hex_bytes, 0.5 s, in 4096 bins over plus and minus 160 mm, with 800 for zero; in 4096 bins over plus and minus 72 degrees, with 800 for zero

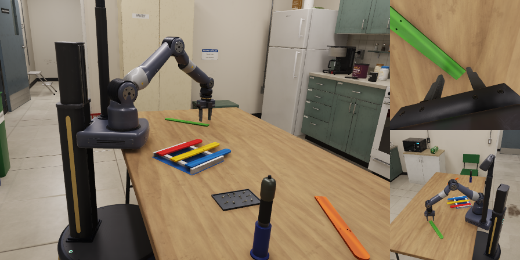R 81 478 1748, 0 100 0, 82 0 57, 56. Base. Camera 522, 1 30 95, 100 -4 0

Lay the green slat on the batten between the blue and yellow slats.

9CF6B47ED7FF7F4DAF763800800800
